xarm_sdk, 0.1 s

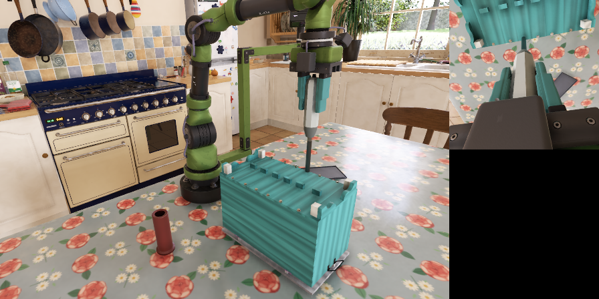R 355 90 351, 1 0 -100, -100 -9 -1, 32. Camera 718 -415 500, -75 53 -39, 59 80 -5
arm.set_servo_cartesian([354.9, 89.7, 350.6, -179.5, 0.1, -84.6])
arm.set_gripper_position(287)

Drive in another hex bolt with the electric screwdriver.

arm.set_servo_cartesian([354.9, 89.7, 347.1, -179.8, 0.1, -84.6])
arm.set_gripper_position(4)
